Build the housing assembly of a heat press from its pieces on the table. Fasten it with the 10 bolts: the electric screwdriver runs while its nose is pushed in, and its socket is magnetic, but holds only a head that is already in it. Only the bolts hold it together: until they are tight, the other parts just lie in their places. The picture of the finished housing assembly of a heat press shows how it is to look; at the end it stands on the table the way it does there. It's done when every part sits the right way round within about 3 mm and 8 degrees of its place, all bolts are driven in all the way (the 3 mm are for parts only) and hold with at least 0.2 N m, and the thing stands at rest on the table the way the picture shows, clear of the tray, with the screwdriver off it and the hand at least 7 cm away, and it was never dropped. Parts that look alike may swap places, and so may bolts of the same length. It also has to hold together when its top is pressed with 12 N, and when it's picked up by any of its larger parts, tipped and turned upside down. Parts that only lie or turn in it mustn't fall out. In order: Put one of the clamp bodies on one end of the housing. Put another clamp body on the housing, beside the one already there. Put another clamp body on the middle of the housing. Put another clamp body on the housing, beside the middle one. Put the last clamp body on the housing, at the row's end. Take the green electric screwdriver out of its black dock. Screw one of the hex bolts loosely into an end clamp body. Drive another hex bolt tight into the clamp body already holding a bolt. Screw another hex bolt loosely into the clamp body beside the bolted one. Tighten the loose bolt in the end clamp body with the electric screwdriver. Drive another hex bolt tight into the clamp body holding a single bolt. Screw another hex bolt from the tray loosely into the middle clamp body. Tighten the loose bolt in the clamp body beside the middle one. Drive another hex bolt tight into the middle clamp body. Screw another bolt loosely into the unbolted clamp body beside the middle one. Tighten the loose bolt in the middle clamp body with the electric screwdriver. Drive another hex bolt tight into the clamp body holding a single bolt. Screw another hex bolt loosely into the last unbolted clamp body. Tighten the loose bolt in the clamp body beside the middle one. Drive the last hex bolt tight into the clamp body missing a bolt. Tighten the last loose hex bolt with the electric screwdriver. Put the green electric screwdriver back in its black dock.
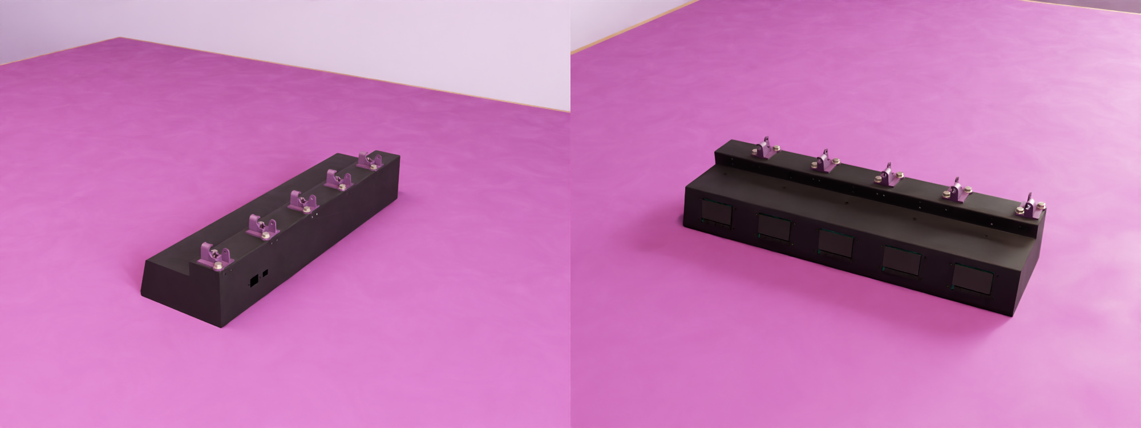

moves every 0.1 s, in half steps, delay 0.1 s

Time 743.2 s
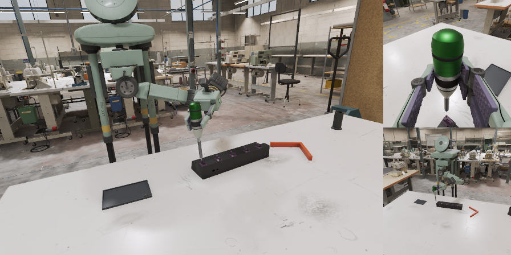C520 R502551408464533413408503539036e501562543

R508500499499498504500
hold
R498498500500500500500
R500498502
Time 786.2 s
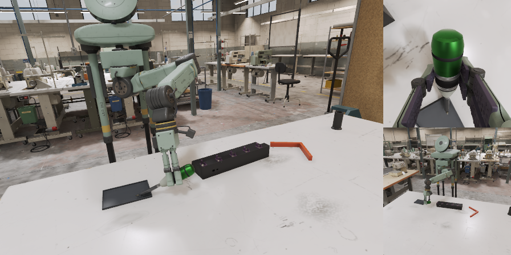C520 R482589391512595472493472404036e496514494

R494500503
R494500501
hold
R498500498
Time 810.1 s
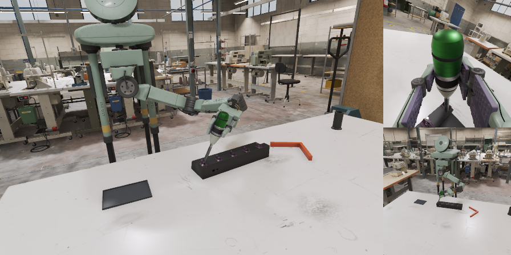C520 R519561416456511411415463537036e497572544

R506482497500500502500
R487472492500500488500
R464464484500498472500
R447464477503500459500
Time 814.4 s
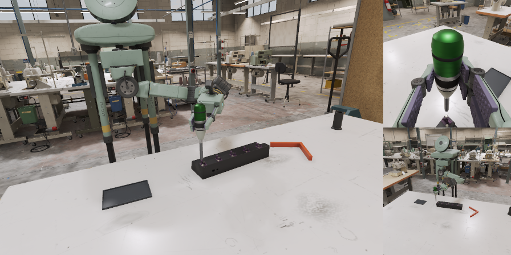C520 R504553408464531412407499538036e501557546

R503510506
R503508506
R502508504
R502508502
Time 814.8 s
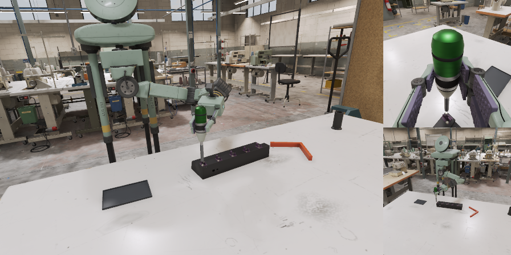C520 R505555409464531412407499538036e500559547

R502508500
R500508500
R498508500
R500506500
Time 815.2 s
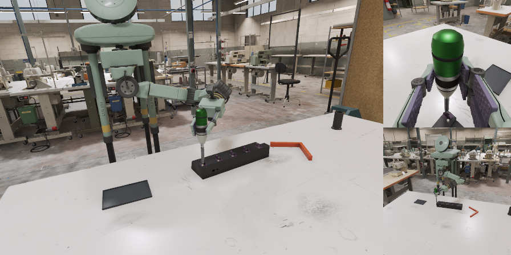C520 R505557409464531412407499538036e500560547

R500504500
R500504500
R500504502
R500506502
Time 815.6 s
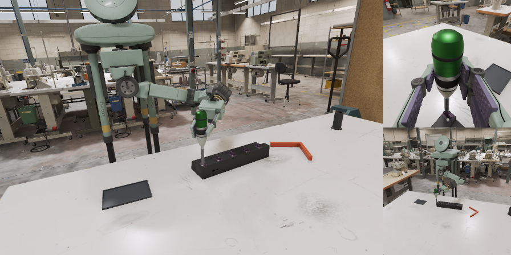C520 R505559409464531412407499538036e500561547

hold
R500508500
R498508500
R498508500
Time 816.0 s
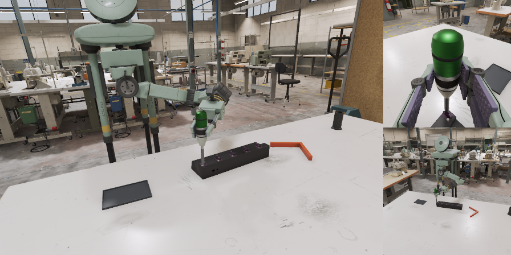C520 R505559410464530412407499538036e500562547

R500510500
hold
hold
hold
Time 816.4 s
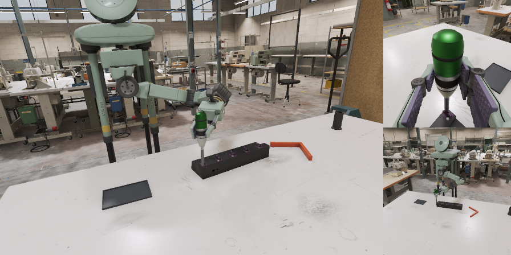C520 R505560410464530412407499538036e499562547

hold
R500506498
hold
hold
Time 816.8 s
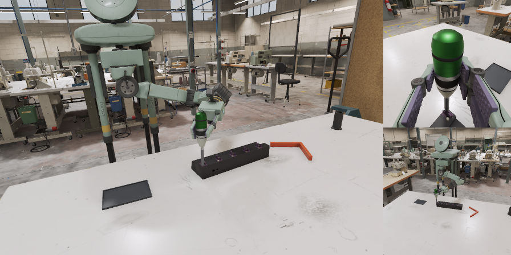C520 R505560410464530412407499538036e499562547

hold
R500506500
hold
hold
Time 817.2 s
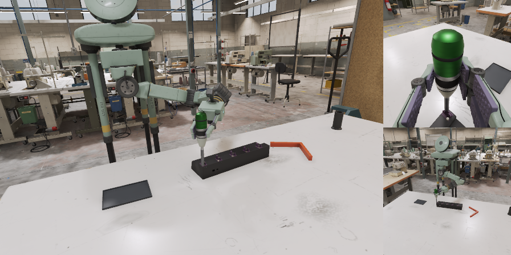C520 R505560410464531412407499538036e499562547

hold
R500508500
hold
hold
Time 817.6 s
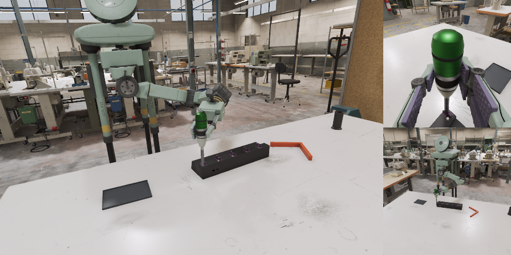C520 R505560410464530412407499538036e499563547

hold
hold
hold
hold
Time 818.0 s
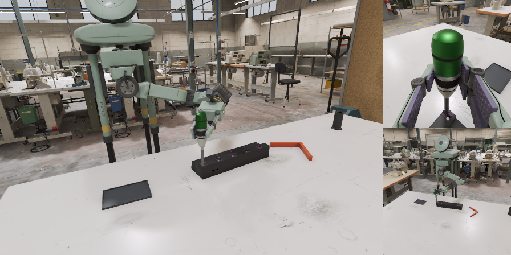C520 R505560410464530412407499538036e499563547

hold
hold
hold
R500504500
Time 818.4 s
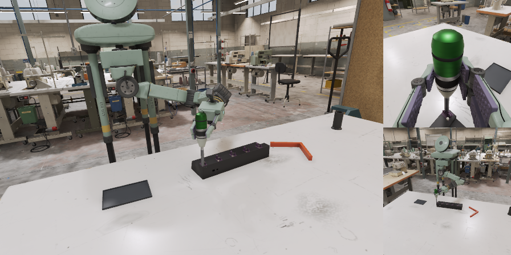C520 R505560410464530412407499537036e499563548

R500500500
R500496500
hold
R500498500
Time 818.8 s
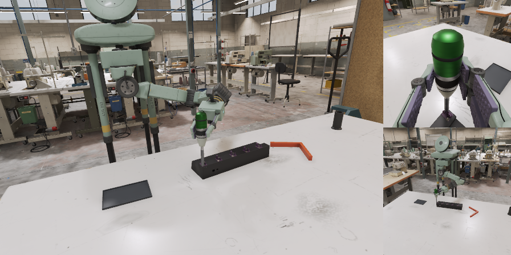C520 R505560410464530412407499538036e499562547

hold
hold
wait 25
R500498500500500498500
R495500493505500493500
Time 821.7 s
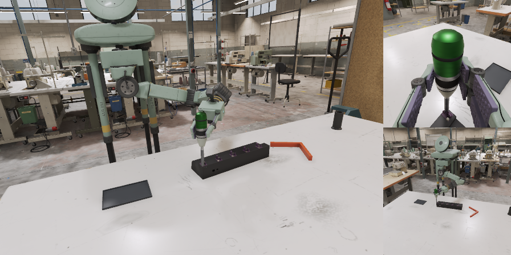C520 R505560409464531412407499538036e500562547

R488500485513500488500e515446490
R483500480518500484500
R483502478518500482500
R481502478518500480500
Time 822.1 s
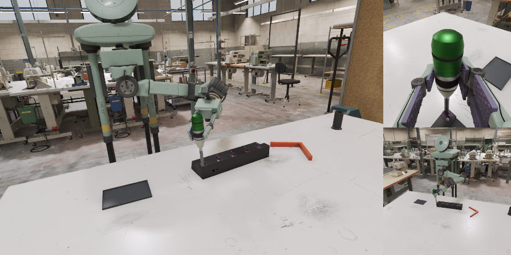C520 R502560406467543416407503538036e502552545

R479502478518500480500
R481504478518500482500
R483504480518500484500
R488500485513500488500
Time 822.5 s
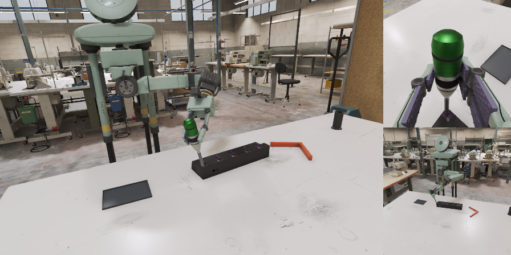C520 R498561401474559424408510539036e505536539

R491496491507500493500
R491490493505500495500
R493486493505500495500
R504480498501498494500
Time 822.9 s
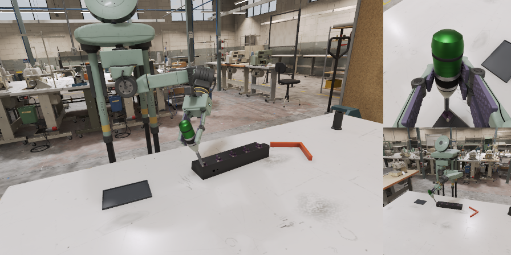C520 R496560399478565428409513540036e505529534

R519476506496496488500
R530480510493490477500
R534488512489486465500
R540494513487484459500
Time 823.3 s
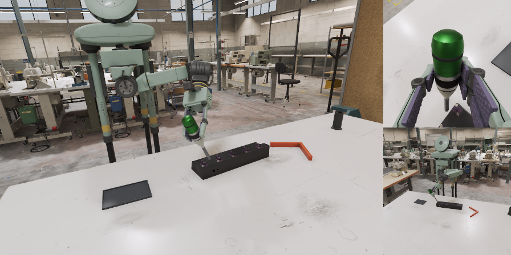C520 R500557400491565425410527534036e504522535

R546496516487482459500
R553496519489480461500
R557496523487478463500
R568496530488476469500
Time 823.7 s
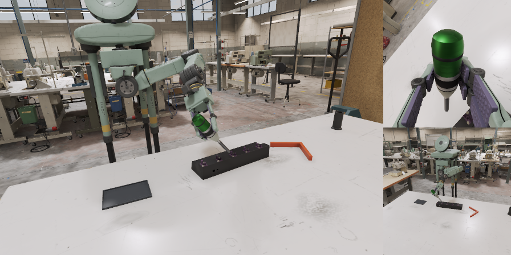C520 R511556403521557420419555518036e500510542

R581498536489472475500
R588498539492468487500
R588498541496466499500
R586498543500464512500e499500506
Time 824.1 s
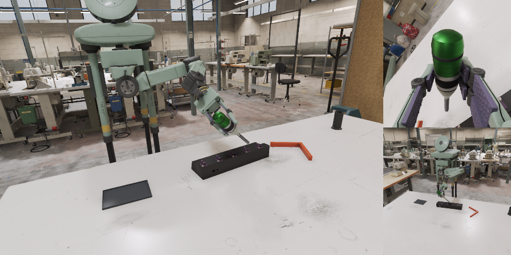C520 R529556411545547424426567497036e501519548

R582498542503462524500
R574498539506462531500
R561498535507462535500
R550496532507460535500
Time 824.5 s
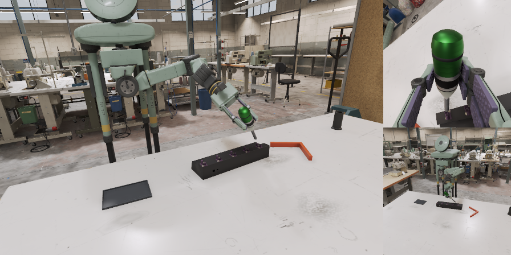C520 R546556420554559440418552476036e501516547

R542496529506458533500
R538498525508456533500
R535500524510456531500
R531500522510454529500
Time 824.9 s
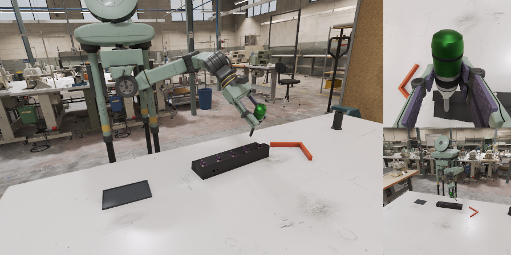C520 R555556426552576461418532452036e501512539

R527500523509452527500
R525500519506464519500
R522502517503478510500
R514502512502490504500
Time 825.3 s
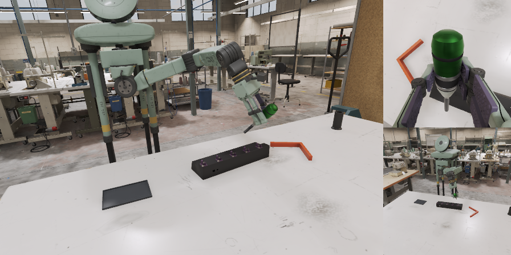C520 R561557431546587481431521430036e501510527

hold
hold
hold
hold
hold
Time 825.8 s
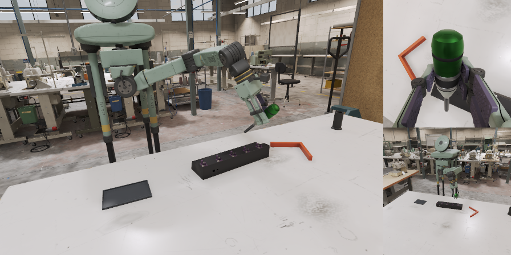C520 R563557432546587483433521429036e501510526

hold
B500504500
B501509500
R502498502 B502513500
B503518500
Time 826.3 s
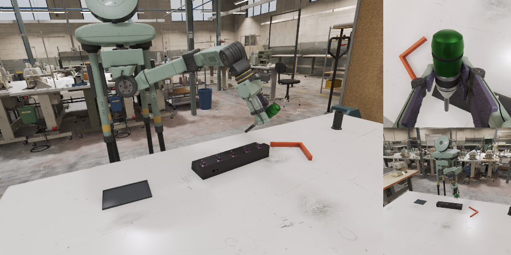C520 R564557432546587483433521429036e503510527

R500498500 B503522500
B503526500
B503530500
B504534500
